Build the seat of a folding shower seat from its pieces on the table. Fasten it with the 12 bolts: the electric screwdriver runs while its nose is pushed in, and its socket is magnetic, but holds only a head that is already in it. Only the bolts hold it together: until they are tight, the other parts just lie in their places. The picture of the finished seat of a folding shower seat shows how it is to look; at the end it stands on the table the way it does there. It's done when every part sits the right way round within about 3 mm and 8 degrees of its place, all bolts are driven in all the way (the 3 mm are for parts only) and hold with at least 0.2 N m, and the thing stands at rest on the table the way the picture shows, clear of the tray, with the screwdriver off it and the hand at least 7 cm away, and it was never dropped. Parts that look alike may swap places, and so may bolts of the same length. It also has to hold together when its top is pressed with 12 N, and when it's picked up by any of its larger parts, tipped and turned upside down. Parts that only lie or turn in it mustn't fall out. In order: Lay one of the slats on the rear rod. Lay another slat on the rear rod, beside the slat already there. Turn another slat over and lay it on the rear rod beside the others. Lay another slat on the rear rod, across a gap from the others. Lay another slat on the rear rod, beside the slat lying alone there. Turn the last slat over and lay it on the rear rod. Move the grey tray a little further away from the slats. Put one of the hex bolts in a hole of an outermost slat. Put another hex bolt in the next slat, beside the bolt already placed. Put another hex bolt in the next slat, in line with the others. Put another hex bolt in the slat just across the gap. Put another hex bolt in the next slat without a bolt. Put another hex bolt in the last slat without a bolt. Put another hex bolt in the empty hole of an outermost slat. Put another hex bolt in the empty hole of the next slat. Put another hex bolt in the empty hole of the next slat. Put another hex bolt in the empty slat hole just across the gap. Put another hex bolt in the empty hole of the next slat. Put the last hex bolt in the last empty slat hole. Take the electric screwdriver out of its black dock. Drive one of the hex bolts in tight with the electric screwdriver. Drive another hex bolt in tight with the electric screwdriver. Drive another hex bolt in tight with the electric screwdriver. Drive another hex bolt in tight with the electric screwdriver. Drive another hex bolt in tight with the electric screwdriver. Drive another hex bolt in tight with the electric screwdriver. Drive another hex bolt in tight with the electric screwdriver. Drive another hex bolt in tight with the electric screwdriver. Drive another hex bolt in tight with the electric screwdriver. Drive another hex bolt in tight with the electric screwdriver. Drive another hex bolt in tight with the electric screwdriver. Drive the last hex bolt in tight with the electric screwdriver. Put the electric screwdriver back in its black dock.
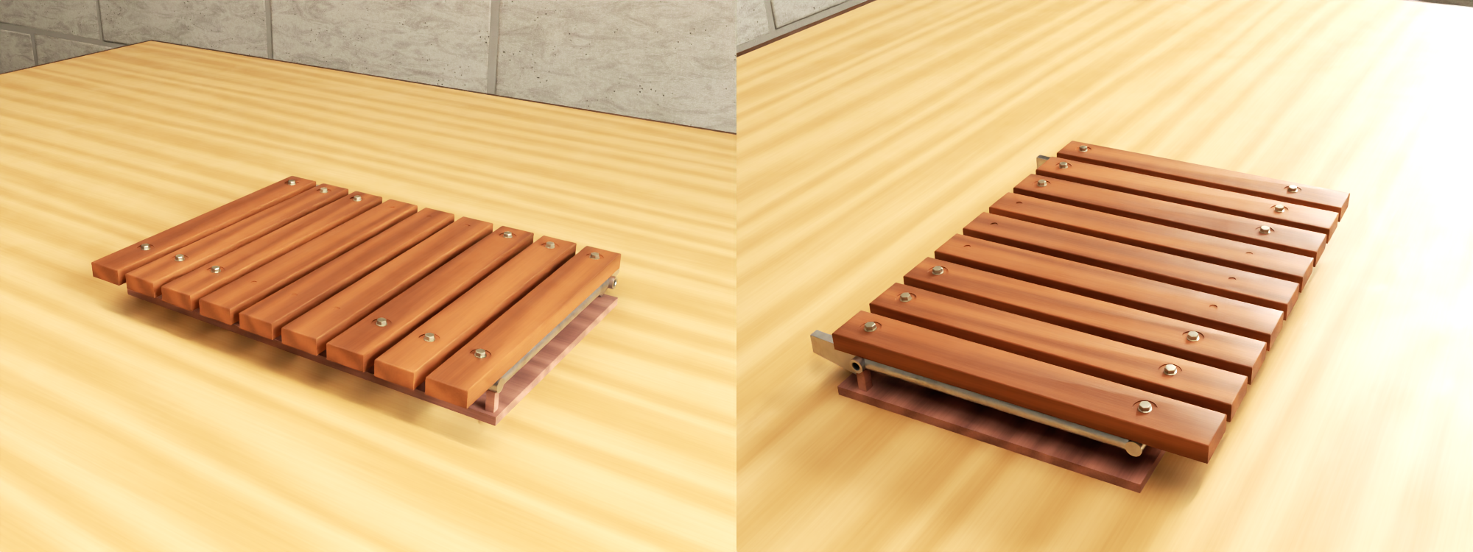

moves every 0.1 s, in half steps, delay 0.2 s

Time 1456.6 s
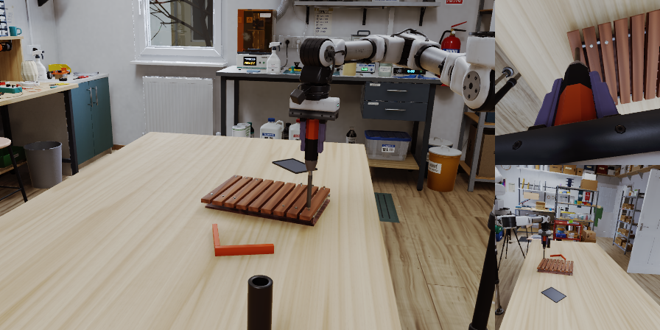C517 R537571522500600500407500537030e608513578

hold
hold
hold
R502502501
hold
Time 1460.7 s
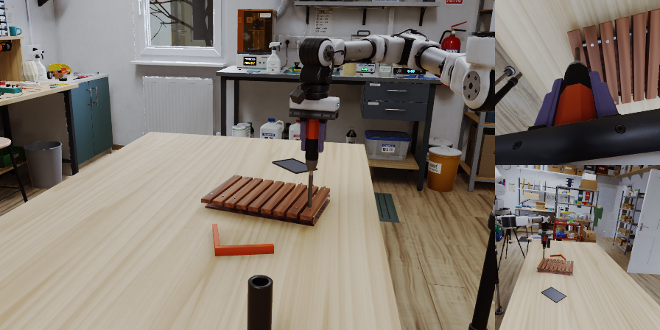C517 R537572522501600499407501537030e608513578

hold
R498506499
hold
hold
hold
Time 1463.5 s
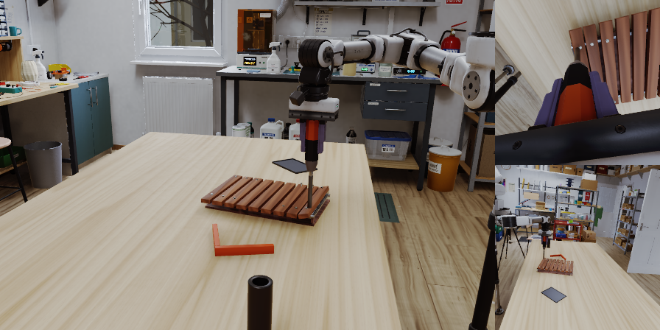C517 R537572522502600501407501537030e607513578

hold
hold
hold
hold
hold
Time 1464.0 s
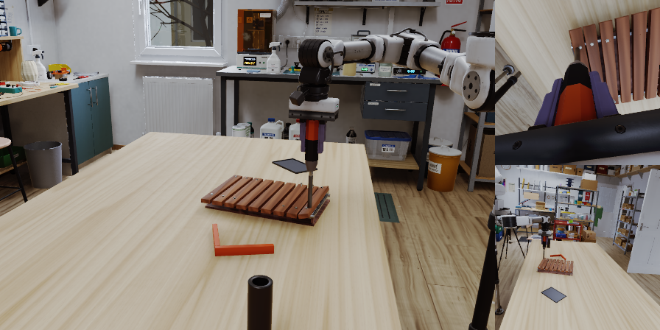C517 R537572522502600501407501537030e607513578

hold
hold
hold
hold
hold
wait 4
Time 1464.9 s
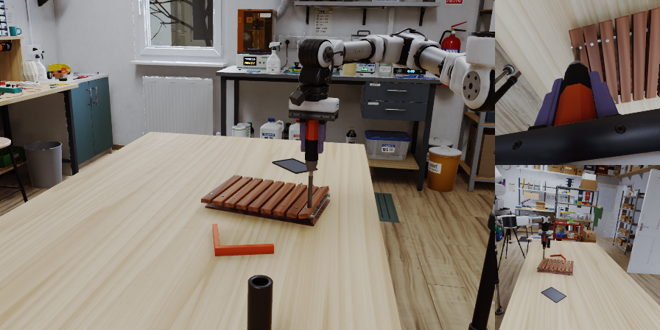C517 R537572522502600501407501537030e607513578

hold
hold
hold
hold
hold
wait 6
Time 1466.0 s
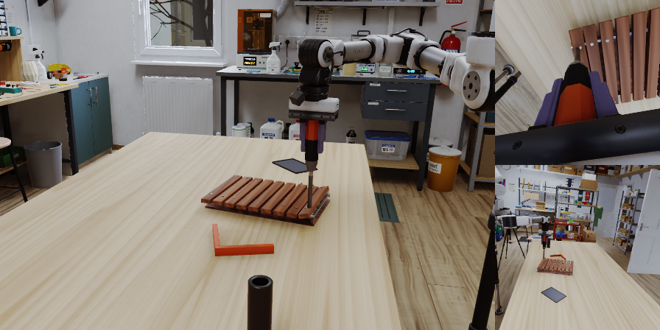C517 R537572522502600501407501537030e607513578

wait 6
R498498499
hold
R498500499499500502500
R498502499
hold
R500504497
hold
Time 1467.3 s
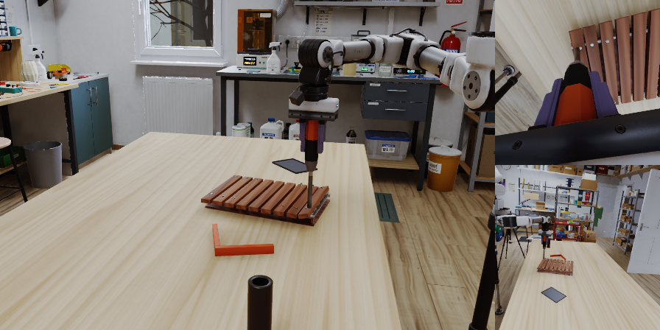C517 R537572522502600501407501537030e607513578

R498504499
hold
R498504499
hold
R498504499
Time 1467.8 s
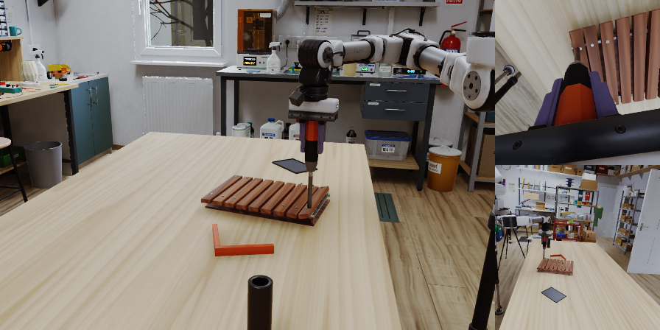C517 R537572522502600501407501537030e607513578

hold
R498506499
hold
R500504500
hold
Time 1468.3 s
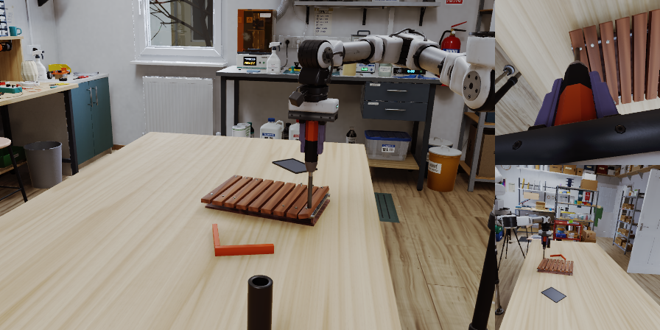C517 R537573522502600501407501537030e607513578

hold
R497506500
hold
hold
hold
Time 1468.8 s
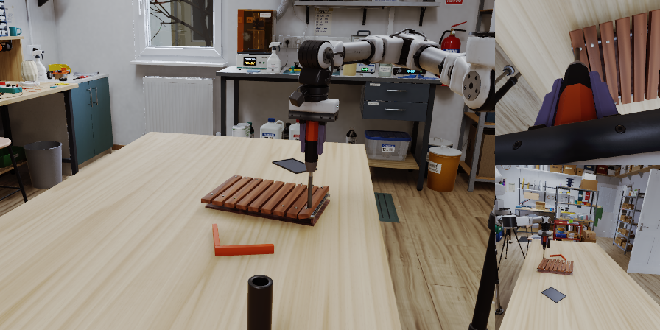C517 R537573522502600500407502537030e607513578

hold
R500506500
hold
R498506499
R498506499
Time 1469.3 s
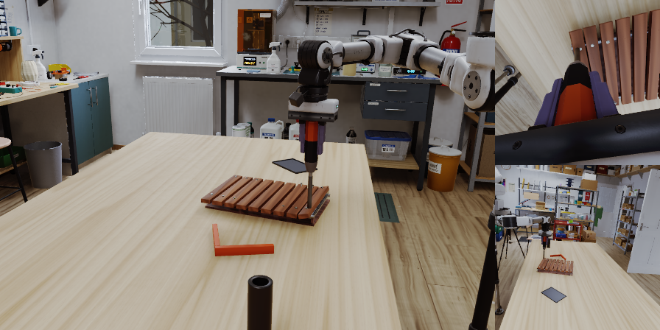C517 R537573522502600500407501537030e607513578

R498508499
hold
R499508502
hold
R500508500
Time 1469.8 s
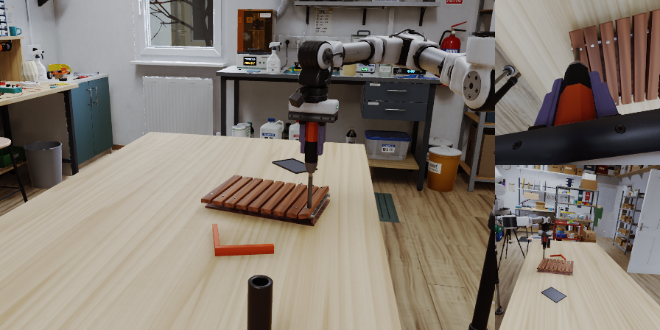C517 R537573522502600501407501537030e607513578

R498508499
R498508499
R500498500
hold
hold
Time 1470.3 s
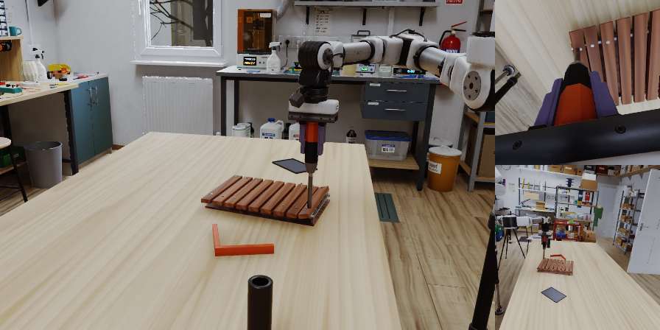C517 R537573522502600501407501537030e607513578

hold
hold
hold
hold
hold
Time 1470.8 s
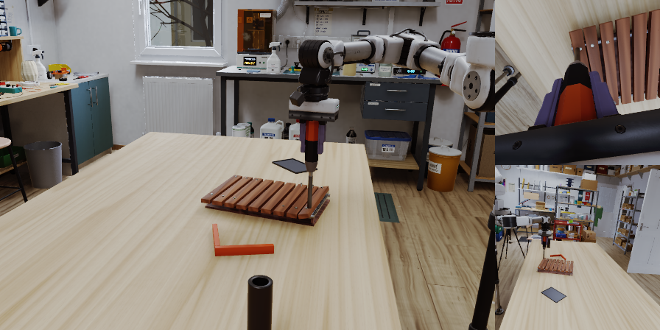C517 R537572522501600500407501537030e607513578

hold
hold
hold
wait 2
R498504499
hold
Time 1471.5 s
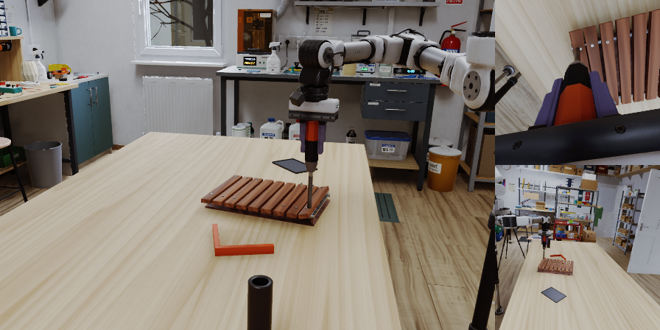C517 R537572522501600500407501537030e607513578

R498502499
R500500500
R500498500
R500498500
hold
